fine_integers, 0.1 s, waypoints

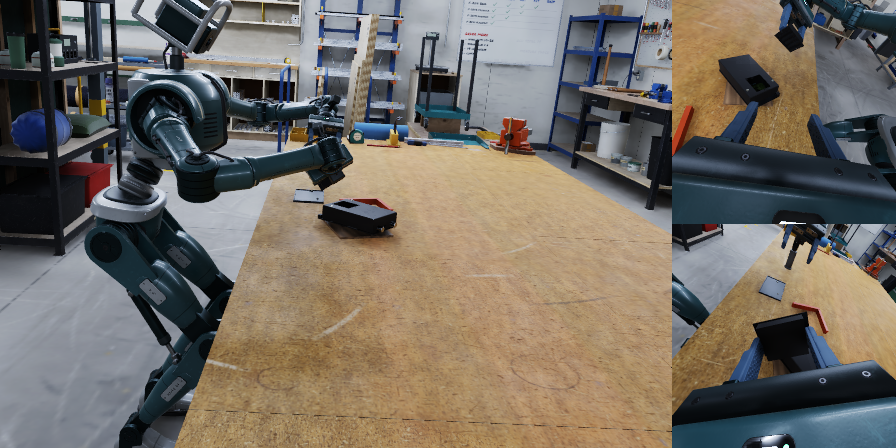R 452 -169 171, 1 91 -42, 82 23 52, 58. L 439 134 189, -1 -89 -45, -100 -3 8, 70. Base. Camera 431 -1693 511, 3 95 -30, 100 -1 6
45247,-16853,17107,-10670,-20340,-13069,5791,43912,13371,18935,15895,-14706,8885,7021,0,0,0

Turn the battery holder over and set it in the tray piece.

44390,-9631,19121,-9081,-19134,-15237,4794,43792,10682,20306,15806,-10060,7858,7021,2,5,4
